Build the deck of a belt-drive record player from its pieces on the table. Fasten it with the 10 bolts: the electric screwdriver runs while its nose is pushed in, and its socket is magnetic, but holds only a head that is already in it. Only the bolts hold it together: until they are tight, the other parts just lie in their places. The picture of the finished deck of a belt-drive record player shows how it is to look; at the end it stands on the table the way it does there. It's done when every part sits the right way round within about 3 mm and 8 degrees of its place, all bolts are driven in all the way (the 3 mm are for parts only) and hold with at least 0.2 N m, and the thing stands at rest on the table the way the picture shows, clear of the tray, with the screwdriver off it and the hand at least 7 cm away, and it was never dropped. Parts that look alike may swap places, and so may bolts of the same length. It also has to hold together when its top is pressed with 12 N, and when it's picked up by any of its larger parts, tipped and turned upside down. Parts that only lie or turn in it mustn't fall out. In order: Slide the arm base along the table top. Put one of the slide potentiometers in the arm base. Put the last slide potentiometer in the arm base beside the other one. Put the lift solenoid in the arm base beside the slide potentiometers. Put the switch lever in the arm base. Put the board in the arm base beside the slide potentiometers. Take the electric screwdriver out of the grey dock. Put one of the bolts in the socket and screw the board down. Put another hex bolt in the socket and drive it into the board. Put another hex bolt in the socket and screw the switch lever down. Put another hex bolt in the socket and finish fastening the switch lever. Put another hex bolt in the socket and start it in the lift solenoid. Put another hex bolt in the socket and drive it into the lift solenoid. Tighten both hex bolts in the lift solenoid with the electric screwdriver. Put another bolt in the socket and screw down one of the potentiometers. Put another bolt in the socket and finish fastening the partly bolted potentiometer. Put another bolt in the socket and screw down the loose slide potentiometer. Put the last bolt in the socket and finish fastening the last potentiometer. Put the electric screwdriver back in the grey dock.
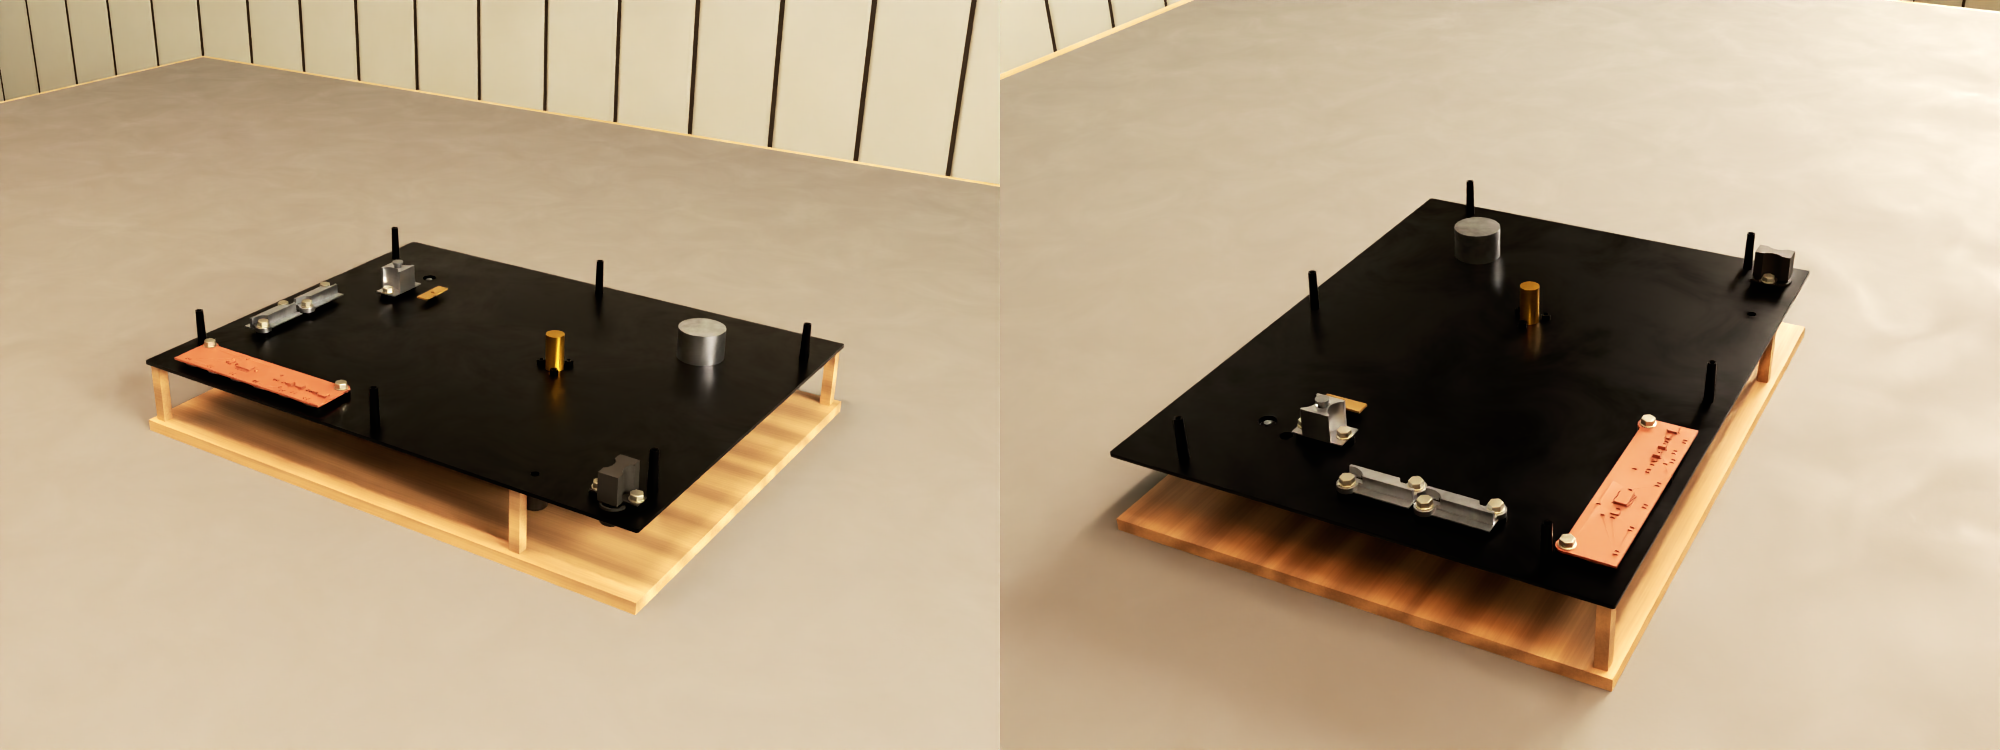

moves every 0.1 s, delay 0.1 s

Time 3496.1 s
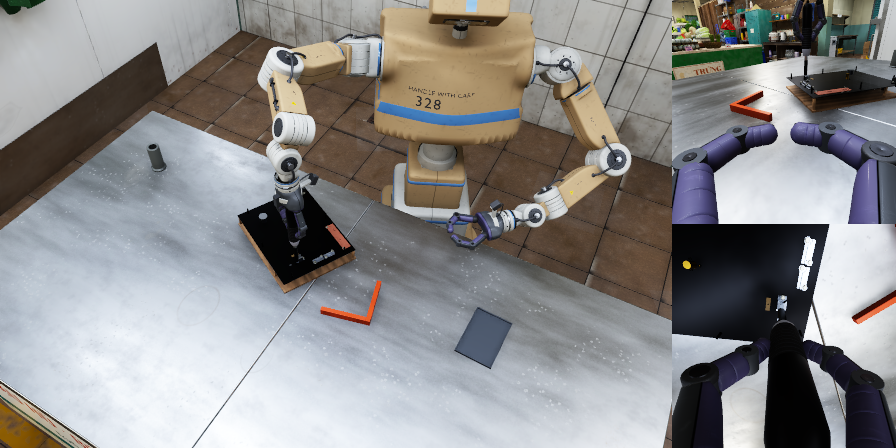C548 R475773491504600493561492421022t500482645i500521646e469693548 L577788498403503475475500597009t500513630i500487631e689764545

hold
hold
hold
hold
hold
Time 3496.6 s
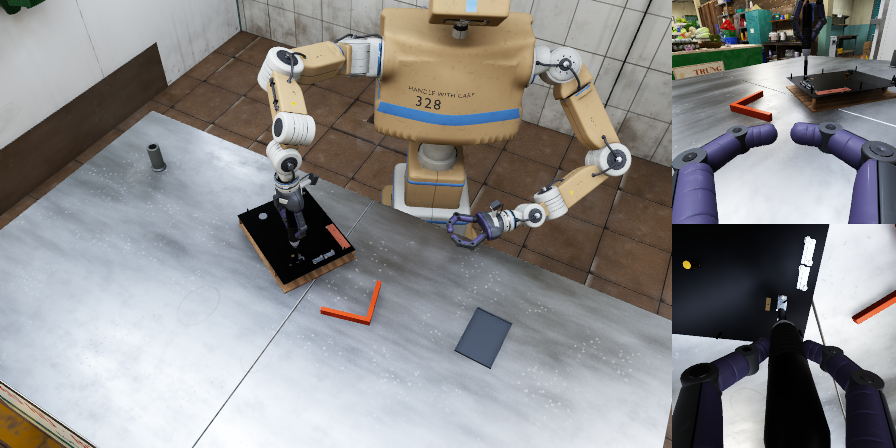C548 R475773491504600493561492421022t500482645i500521646e469693548 L577788498403503475475500597009t500513630i500487631e689764545

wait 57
Ri500459475
hold
hold
hold
hold
hold
hold
hold
hold
hold
hold
hold
hold
hold
hold
hold
hold
hold
hold
hold
hold
hold
hold
hold
hold
hold
R501499502500501500500
R501499502500504500500
R501499501500506500500
R501499501500507500500
R501499501500507500500
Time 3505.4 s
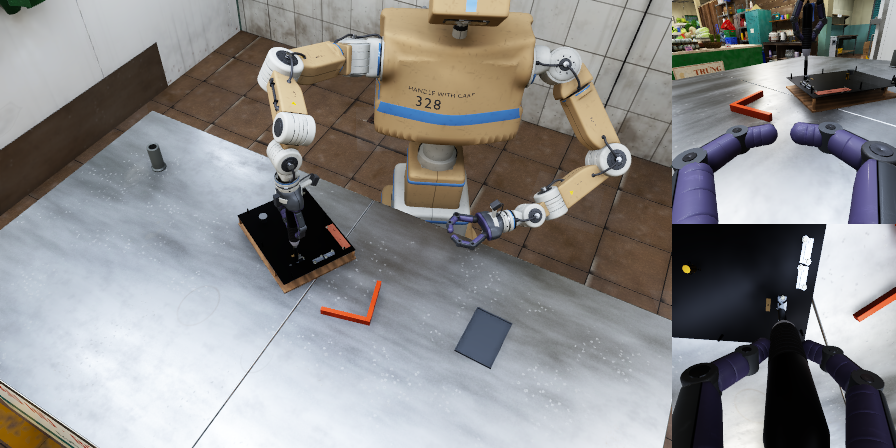C548 R475773491504600493556492418022t500482645i500521646e469693548 L577788498403503475475500597009t500513630i500487631e689764545

R501499502500507499500
R501499502500507499500e503498499
R501499501500507500500
R501498501500507500500
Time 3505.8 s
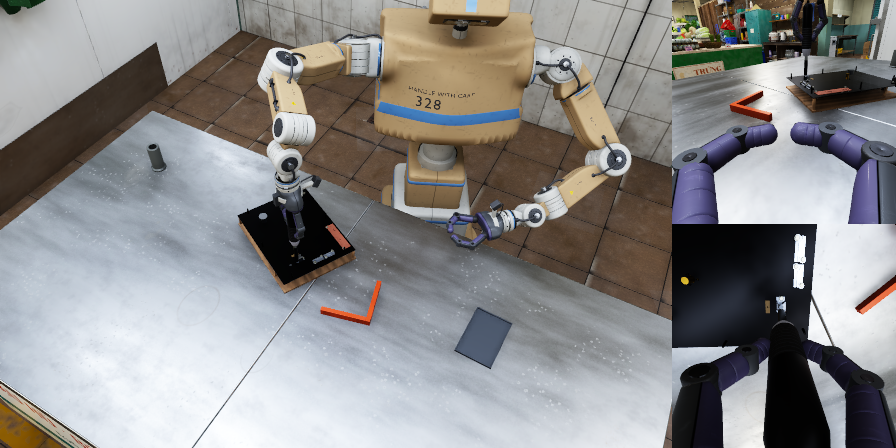C548 R475773491504600493547492412022t500482645i500521646e469693548 L577788498403503475475500597009t500513630i500487631e689764545

R501498501500507500500
R501498502500507500500
R501498502499507500500
R501499501499507500500
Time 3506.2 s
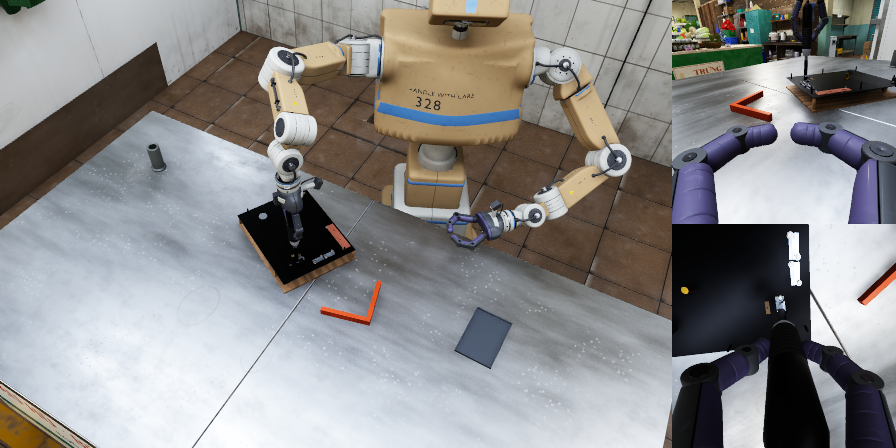C548 R475773490503600493538492408022t500482645i500521646e469693548 L577788498403503475475500597009t500513630i500487631e689764545

R501499501500507500500
R501499501500507500500i500459476
R501499501500507500500
R501499502500506500500
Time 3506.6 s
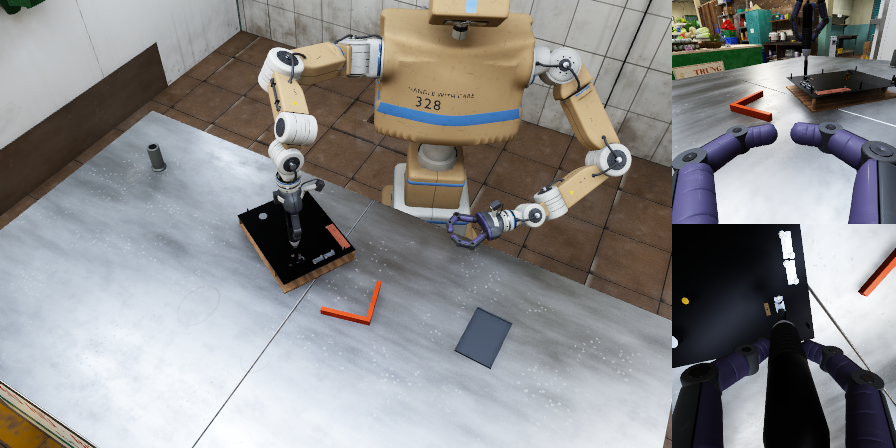C548 R476773490502600492528492404022t500482645i500521646e469693547 L577788498403503475475500597009t500513630i500487631e689764545

hold
hold
hold
hold
hold
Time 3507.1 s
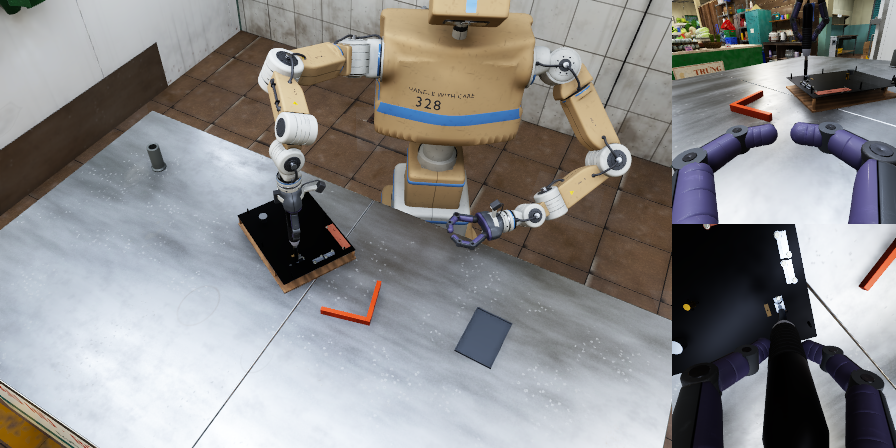C548 R476773490501600492524492403022t500482645i500521646e469694548 L577788498403503475475500597009t500513630i500487631e689764545

hold
R501499501500501500500
Re503498498
hold
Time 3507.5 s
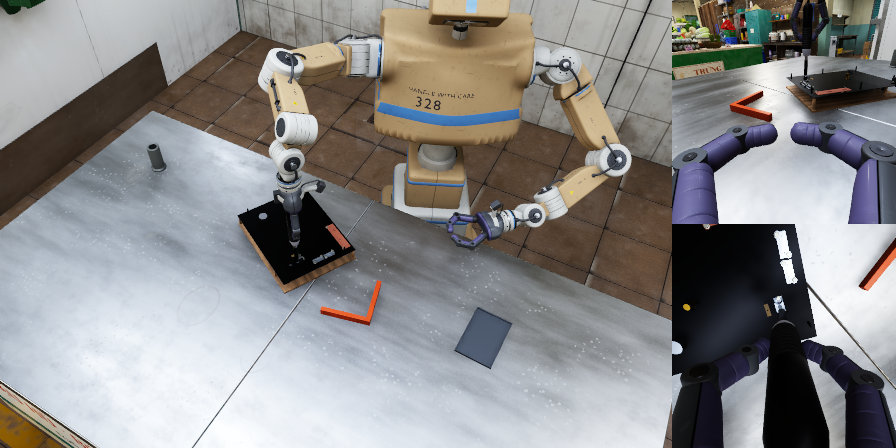C548 R476773490501600493523492403022t500482645i500521646e469693547 L577788498403503475475500597009t500513630i500487631e689764545

hold
hold
hold
hold
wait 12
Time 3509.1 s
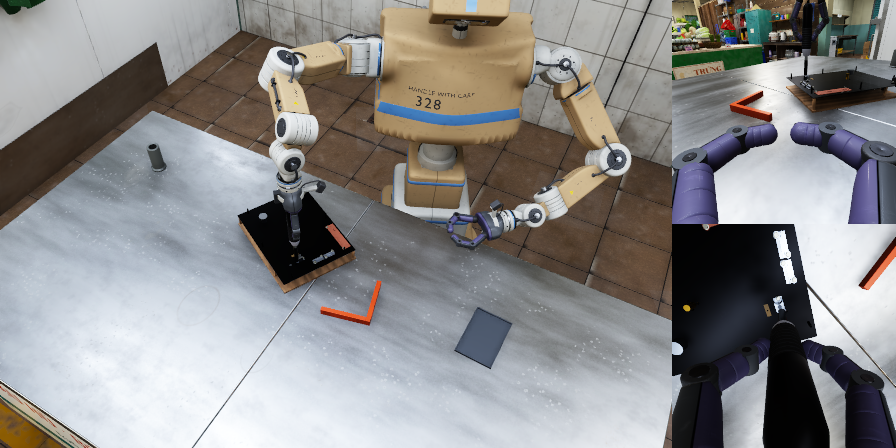C548 R476773490501600493523492403022t500482645i500521646e469693547 L577788498403503475475500597009t500513630i500487631e689764545

hold
hold
hold
hold
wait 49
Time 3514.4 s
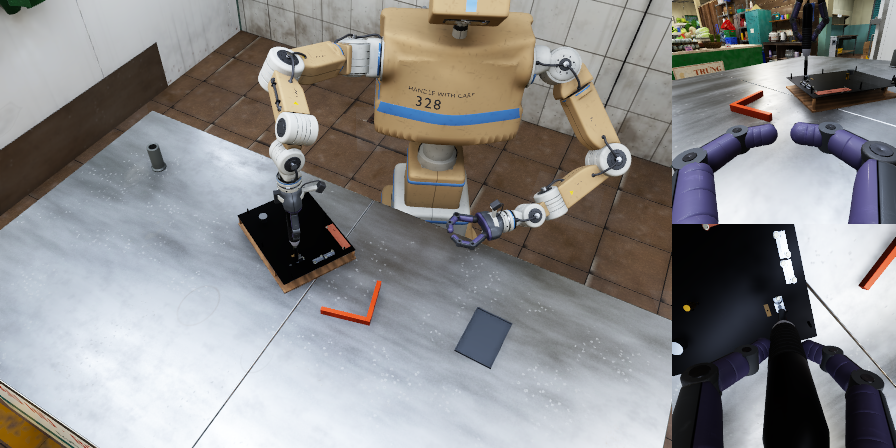C548 R476773490501600493523492403022t500482645i500521646e469693547 L577788498403503475475500597009t500513630i500487631e689764545

hold
Rt500528486
hold
hold
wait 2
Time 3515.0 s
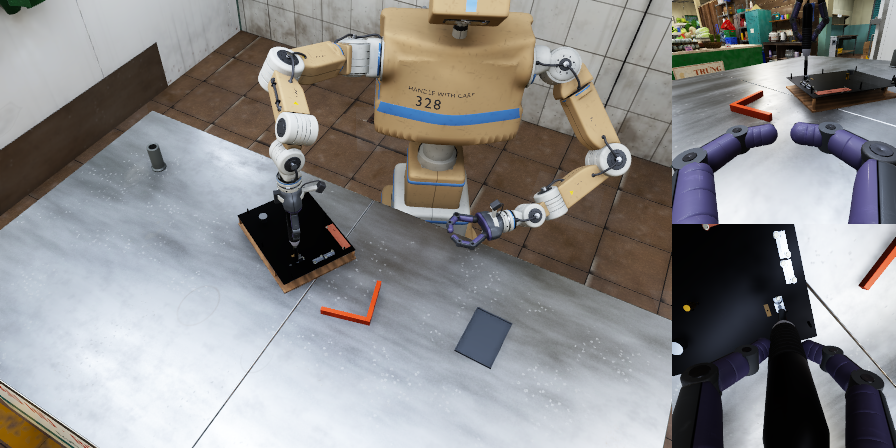C548 R476773490501600493523492403022t500482645i500521646e469693547 L577788498403503475475500597009t500513630i500487631e689764545

hold
hold
hold
hold
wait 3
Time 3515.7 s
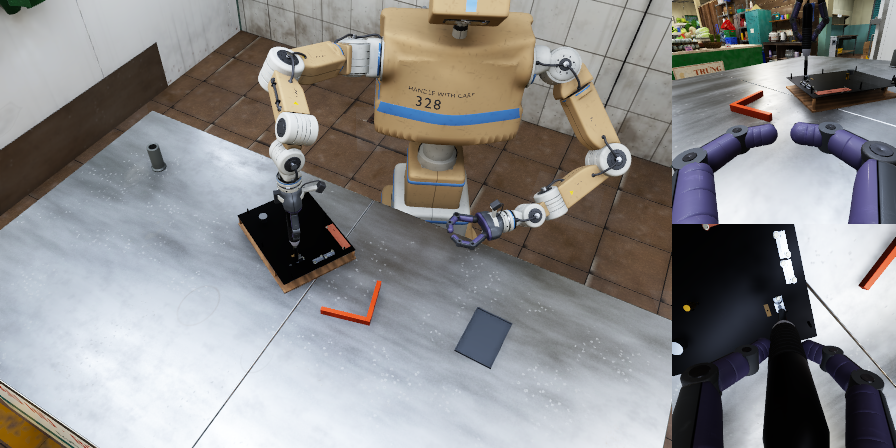C548 R476773490501600493523492403022t500482645i500521646e469693547 L577788498403503475475500597009t500513630i500487631e689764545

hold
hold
hold
hold
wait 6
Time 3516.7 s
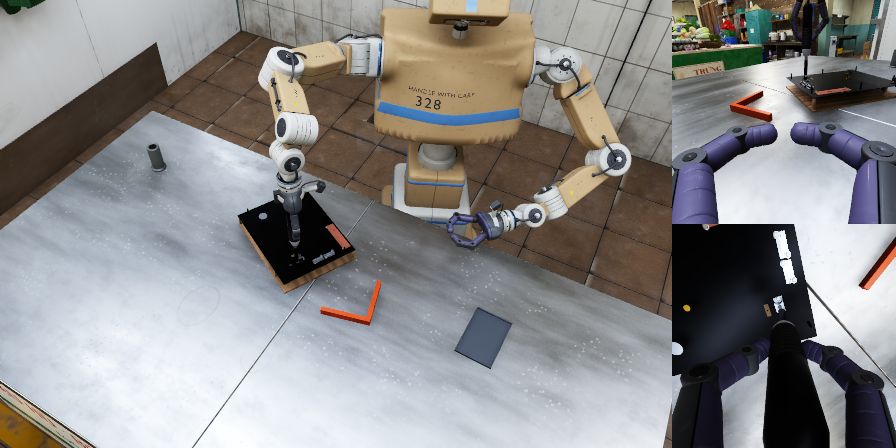C548 R476773490501600493523492403022t500482645i500521646e469693547 L577788498403503475475500597009t500513630i500487631e689764545

hold
hold
hold
hold
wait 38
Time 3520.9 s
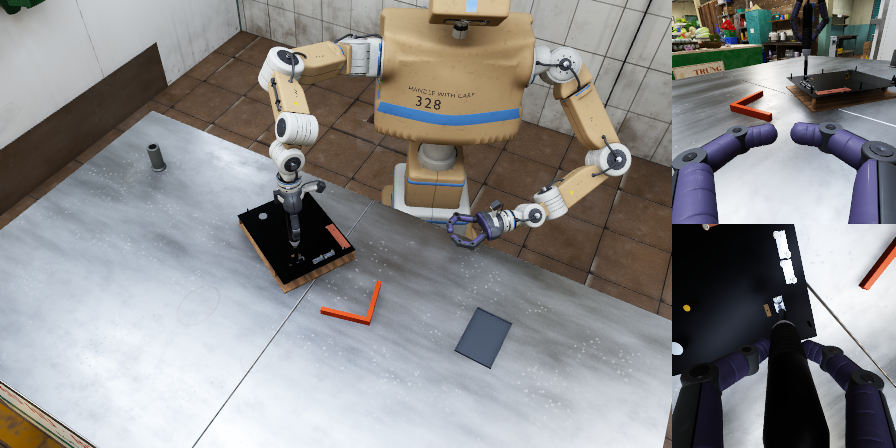C548 R476773490501600493523492403022t500482645i500521646e469693547 L577788498403503475475500597009t500513630i500487631e689764545

hold
hold
hold
hold
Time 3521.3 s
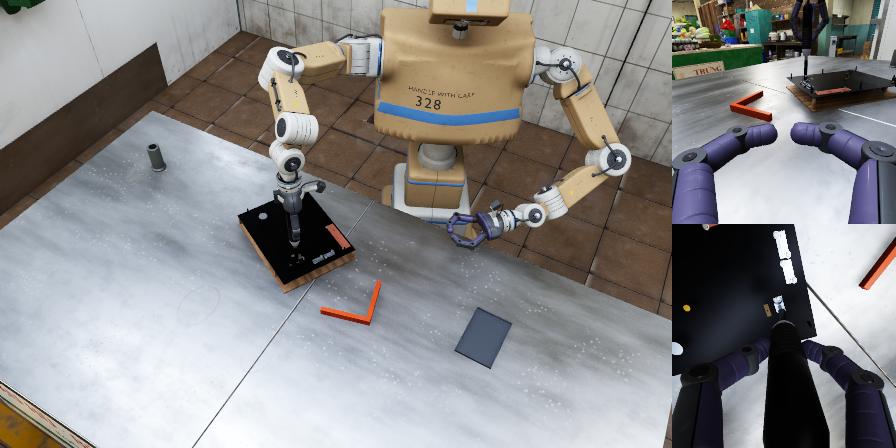C548 R476773490501600493523492403022t500482645i500521646e469693547 L577788498403503475475500597009t500513630i500487631e689764545

hold
hold
hold
hold
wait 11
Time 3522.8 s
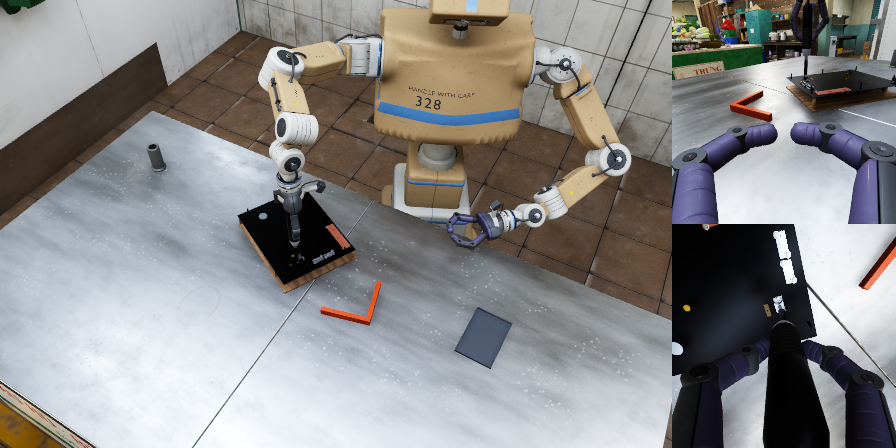C548 R476773490501600493523492403022t500482645i500521646e469693547 L577788498403503475475500597009t500513630i500487631e689764545

hold
hold
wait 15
R501499502500502500500
R501499502500504500500e503499499
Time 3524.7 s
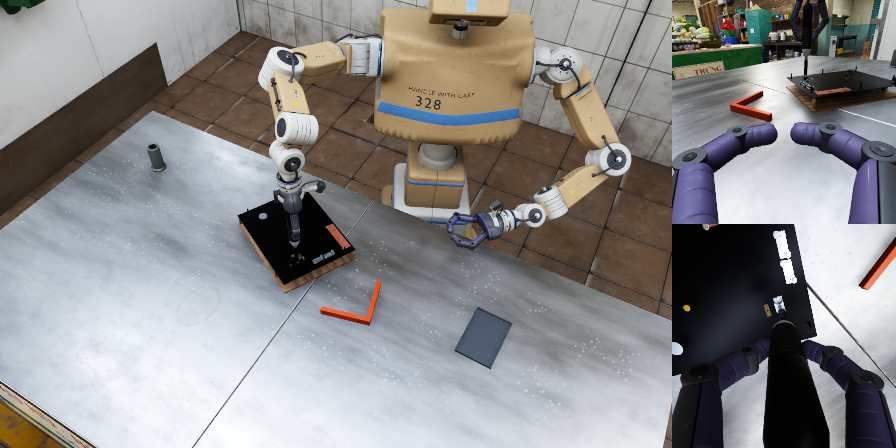C548 R476773490501600493522493403022t500482645i500521646e469693547 L577788498403503475475500597009t500513630i500487631e689764545

R501499502500505499500
R500499501500506500500
R500499501500506500500e503498498
R501499502500505500500
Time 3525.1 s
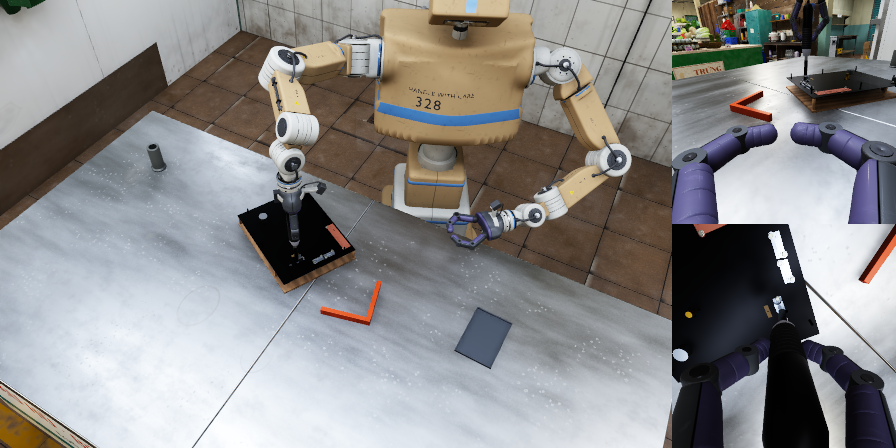C548 R476773490501600493514493401022t500482645i500521646e469692548 L577788498403503475475500597009t500513630i500487631e689764545

R501499502500505500500
R501499502500505500500
R501498501500505500500
R501498501500505500500
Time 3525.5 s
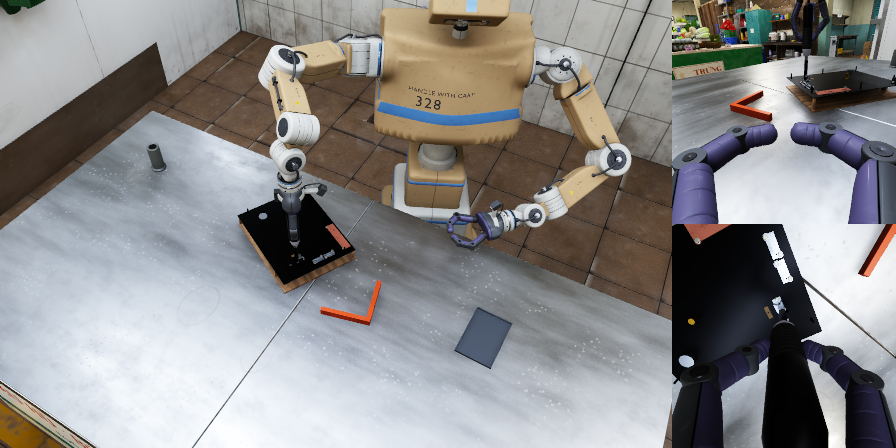C548 R476773490500600493507493400022t500482645i500521646e469692548 L577788498403503475475500597009t500513630i500487631e689764545

R501499501500506500500
R500499501500506500500
R500499501500505500500
R501499501500505500500
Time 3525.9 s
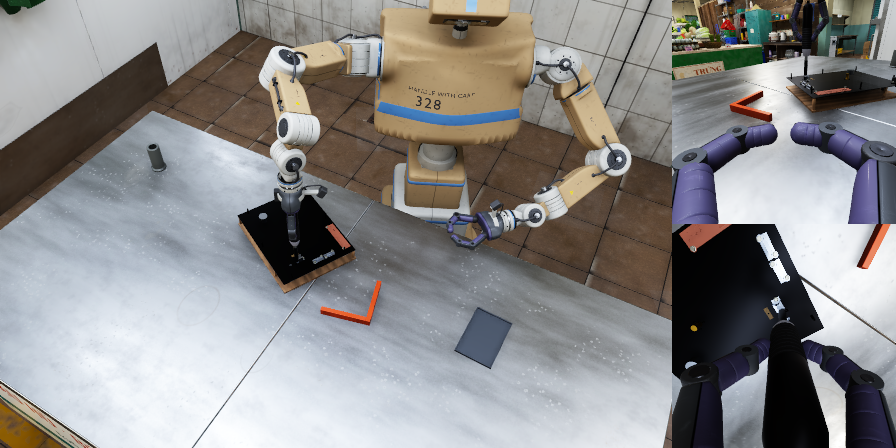C548 R476773490500600493499493400022t500482645i500521646e470692547 L577788498403503475475500597009t500513630i500487631e689764545

R501499501500505500500
R501499501500505500500
hold
hold
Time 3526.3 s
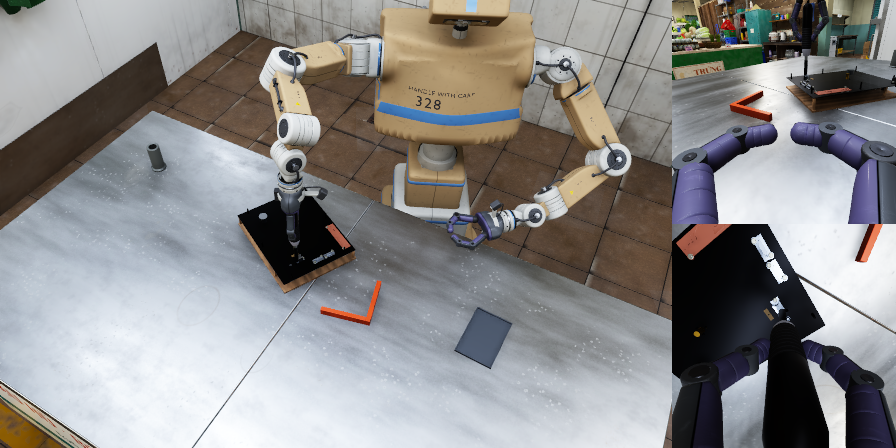C548 R476773490500600493492493401022t500482645i500521646e470692547 L577788498403503475475500597009t500513630i500487631e689764545

hold
hold
hold
hold
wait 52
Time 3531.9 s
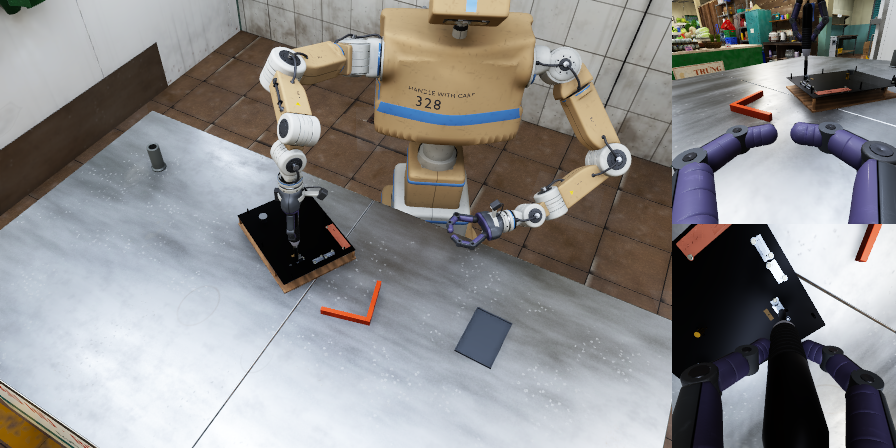C548 R476773490500600493492493401022t500482645i500521646e470692547 L577788498403503475475500597009t500513630i500487631e689764545

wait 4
R500497502
R499496502
R499494502
R500494502
hold
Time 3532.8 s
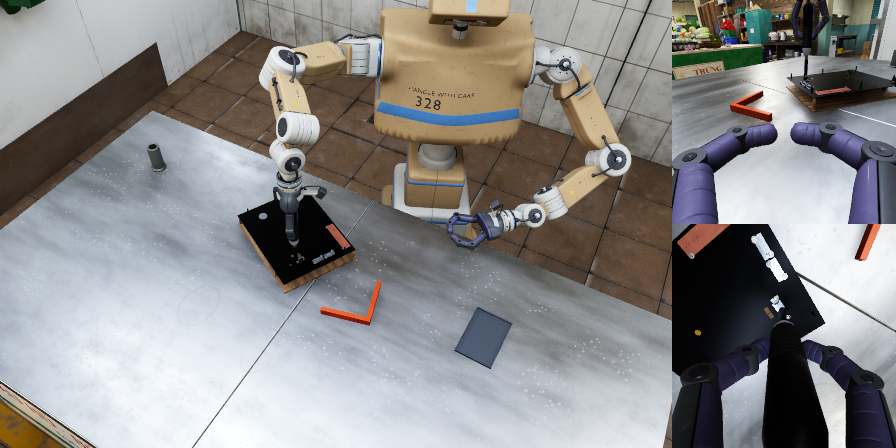C548 R475772490500600493492493401022t500482645i500521646e470692547 L577788498403503475475500597009t500513630i500487631e689764545

hold
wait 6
R501494501
R500488500e507491499
R499484499
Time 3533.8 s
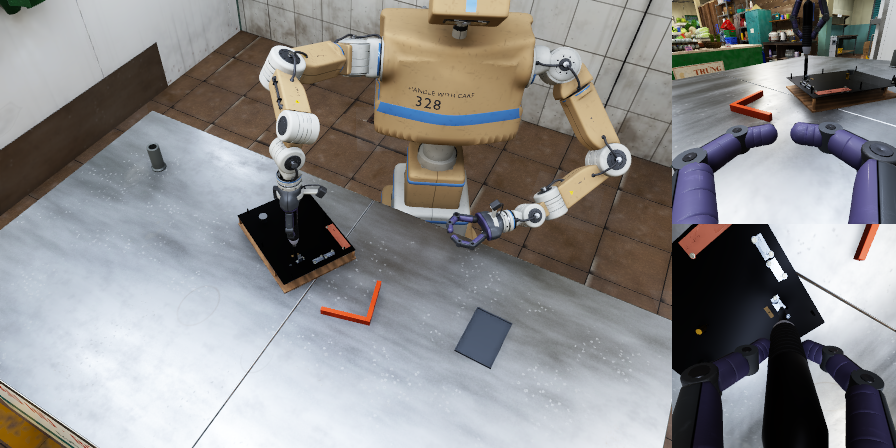C548 R475770490500600493492493401022t500482645i500521646e470690547 L577788498403503475475500597009t500513630i500487631e689764545

R498483498
R498487498
hold
hold
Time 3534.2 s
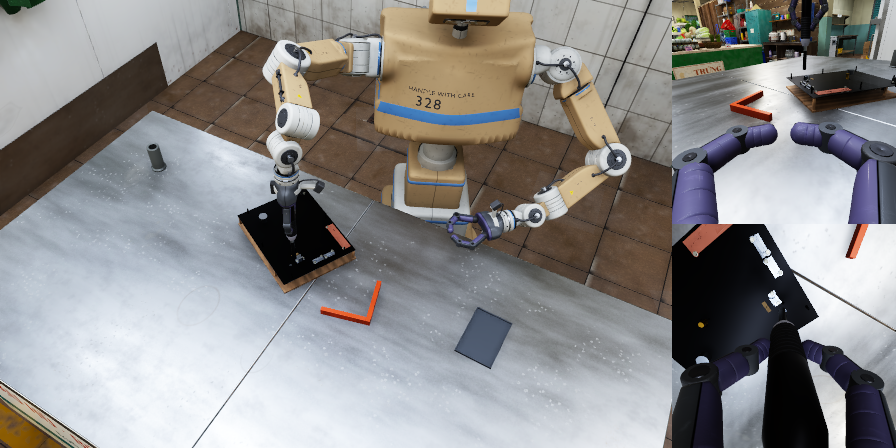C548 R474765488500600493492493401022t500482645i500521646e473688547 L577788498403503475475500597009t500513630i500487631e689764545

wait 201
Ri500459477
hold
hold
hold
hold
hold
hold
hold
hold
hold
hold
hold
hold
hold
hold
hold
hold
hold
hold
hold
hold
hold
hold
hold
hold
hold
hold
hold
hold
hold
hold
hold
hold
hold
hold
hold
hold
hold
hold
hold
hold
hold
hold
hold
hold
hold
hold
hold
hold
hold
hold
hold
hold
hold
hold
hold
hold
hold
hold
hold
hold
hold
hold
hold
hold
hold
hold
hold
hold
hold
hold
hold
hold
hold
hold
hold
hold
hold
hold
hold
hold
hold
hold
hold
hold
hold
hold
hold
hold
hold
hold
hold
hold
hold
hold
hold
hold
hold
hold
hold
hold
hold
hold
hold
hold
hold
hold
hold
hold
hold
hold
hold
hold
hold
hold
hold
hold
hold
hold
hold
hold
hold
hold
hold
hold
hold
hold
R501494502 L501497501
R501485501 L501493501
R501475501e513487499 L501491501
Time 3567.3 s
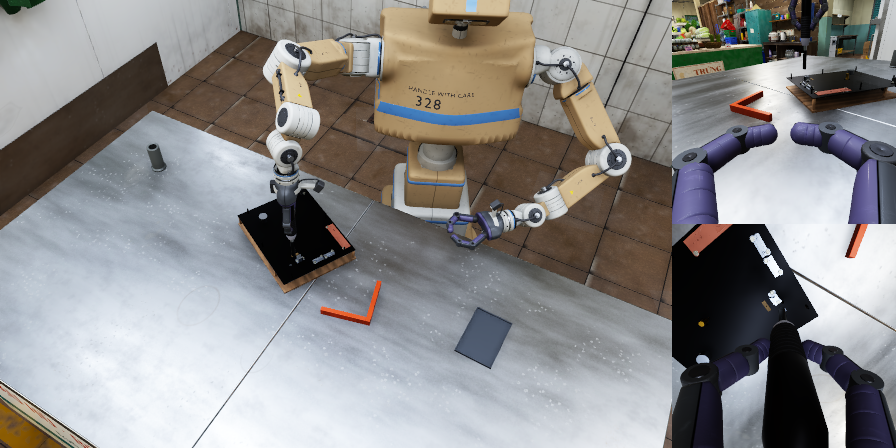C548 R474764488500600493492493401022t500482645i500521646e473688547 L577788498403503475475500597009t500513630i500487631e689764545

R501466502
R501463502e521480500 L501497501
R501470502
R501479502e516488499
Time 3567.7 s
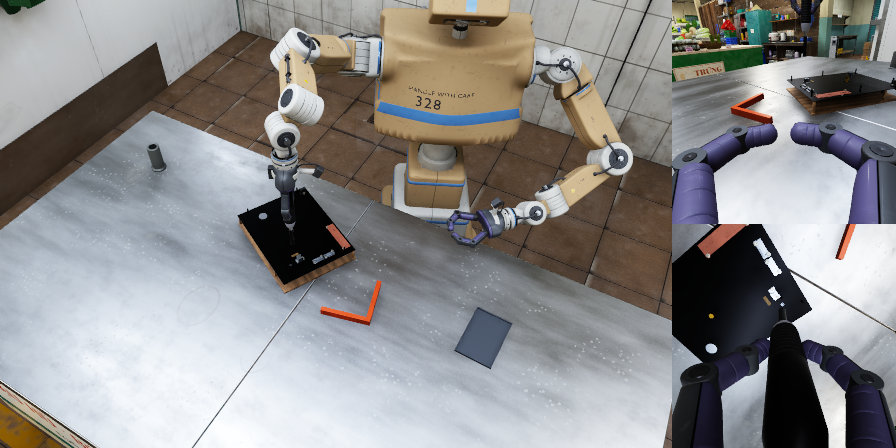C548 R474750488500600493492493401022t500482645i500521646e480679547 L577786498403503475475500597009t500513630i500487631e690763545

R501490502
hold
hold
hold
hold
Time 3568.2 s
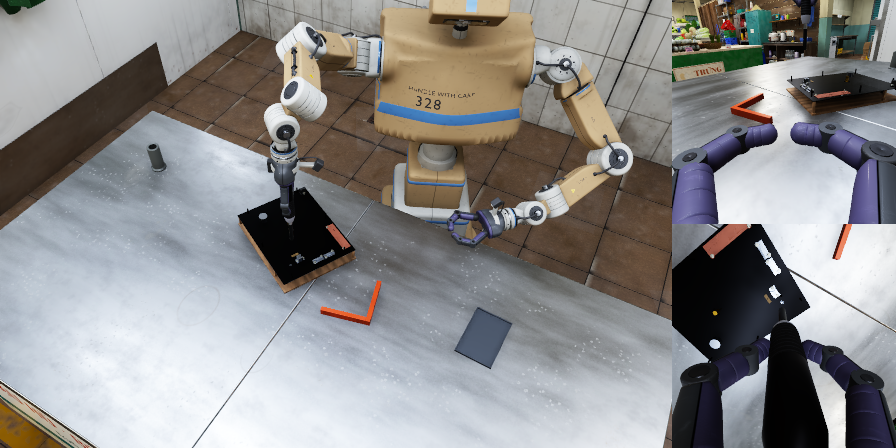C548 R474748488500600493492493401022t500482645i500521646e482677547 L577786498403503475475500597009t500513630i500487631e690763545

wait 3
B499498499
B496490495
B491480489
B486470483
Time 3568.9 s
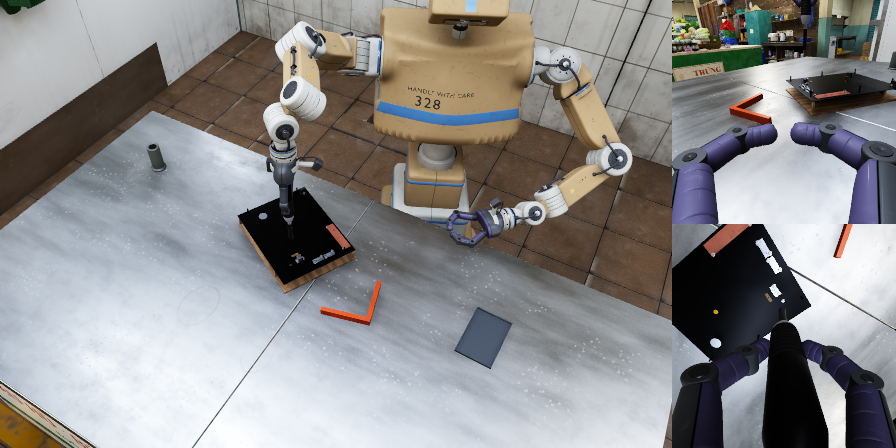C548 R471748490499600493492493401022t500482645i500521646e477677552 L574786499403503476476500597009t500513630i500487631e685763545

B482462479
B479455475
B476448472
B475447471
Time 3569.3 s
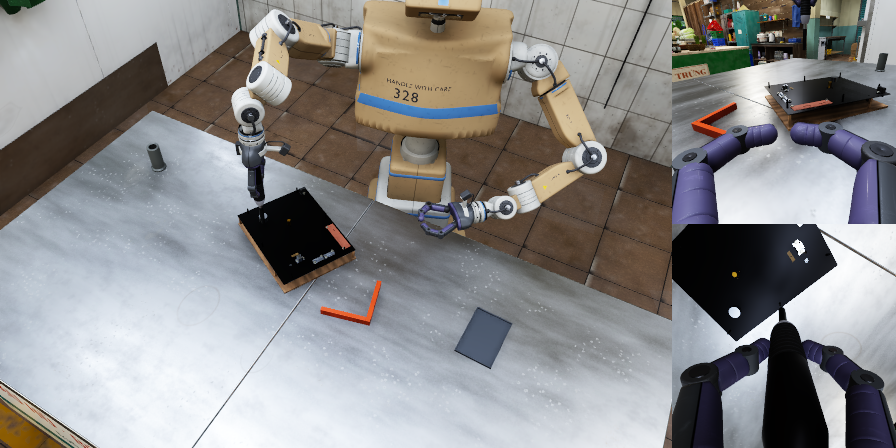C548 R447748508499600493485493401022t500482645i500521646e456677570 L550786511402503482482500598009t500513630i500487631e663763549

B474446470
B475447471
B477450473
B480457476
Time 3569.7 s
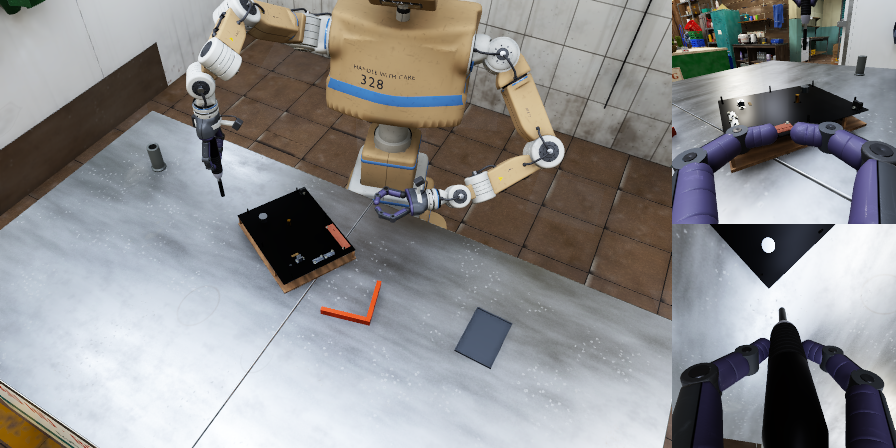C548 R418748534499600493476493403022t500482645i500521646e433677594 L521786527400504491491500600009t500513630i500487631e637763555

B483464480
B488474486
B493484491
B497492495
